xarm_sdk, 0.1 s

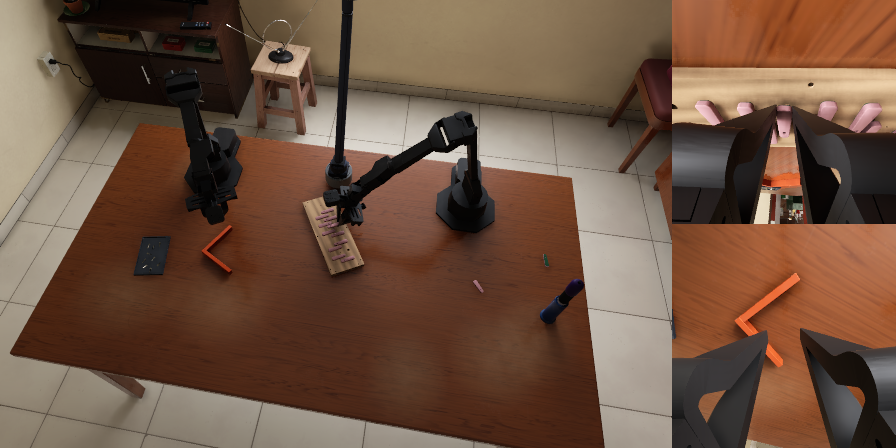R 338 -331 151, 2 1 -100, -49 87 0, 27. L 217 40 34, 19 -40 -90, 90 44 0, 12. Camera 1114 200 1395, -54 -10 -83, -18 98 -1
right.set_servo_cartesian([337.9, -330.5, 151.1, -180.0, 1.1, -150.4])
right.set_gripper_position(344)
left.set_servo_cartesian([217.3, 40.0, 33.8, -179.8, 26.3, 116.1])
left.set_gripper_position(154)

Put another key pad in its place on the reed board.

right.set_servo_cartesian([337.9, -330.5, 151.1, -180.0, 1.0, -150.3])
left.set_servo_cartesian([218.5, 40.0, 33.0, -179.8, 26.3, 116.1])
left.set_gripper_position(25)
